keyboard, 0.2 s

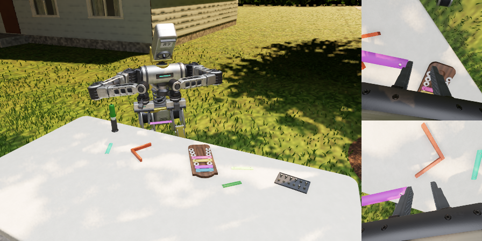R -220 661 1373, -2 100 0, -98 -2 -18, 38. L -37 661 1408, 2 100 0, 98 -2 18, 38. Base. Camera 835, -1 43 90, 100 2 0

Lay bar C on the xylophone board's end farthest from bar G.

R> d1 z2 L> d2 z2 B 4 0 -0.7
